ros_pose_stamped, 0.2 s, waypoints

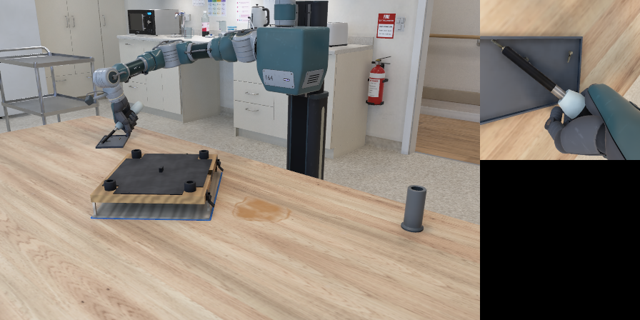R 418 -402 28, -33 65 -68, -18 -75 -63, 0, tips 35 64 103, 20 38 67, 6 37 67, -9 33 63, -22 32 59. Base. Camera 1320 997 472, -68 -66 -32, -69 72 -1
pose: {position: {x: 0.4183, y: -0.4015, z: 0.0282}, orientation: {x: -0.917, y: 0.025, z: 0.190, w: 0.350}}
gripper: {position: 0.0000}
thumb: {thumb_x: 0.0348, thumb_y: 0.0641, thumb_z: 0.1026}
index: {index_x: 0.0201, index_y: 0.0381, index_z: 0.0669}
middle: {middle_x: 0.0056, middle_y: 0.0366, middle_z: 0.0670}
ring: {ring_x: -0.0092, ring_y: 0.0329, ring_z: 0.0625}
little: {little_x: -0.0221, little_y: 0.0317, little_z: 0.0594}
base: {forward: 0.0000, left: 0.0000, turn_left: 0.000}

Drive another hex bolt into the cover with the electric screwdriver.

pose: {position: {x: 0.4165, y: -0.4130, z: 0.0283}, orientation: {x: -0.917, y: -0.018, z: 0.210, w: 0.338}}
thumb: {thumb_x: 0.0343, thumb_y: 0.0647, thumb_z: 0.1025}
index: {index_x: 0.0210, index_y: 0.0463, index_z: 0.0560}
middle: {middle_x: 0.0054, middle_y: 0.0443, middle_z: 0.0609}
ring: {ring_x: -0.0103, ring_y: 0.0420, ring_z: 0.0546}
little: {little_x: -0.0218, little_y: 0.0400, little_z: 0.0478}
base: {forward: -0.0001, left: 0.0000, turn_left: 0.000}
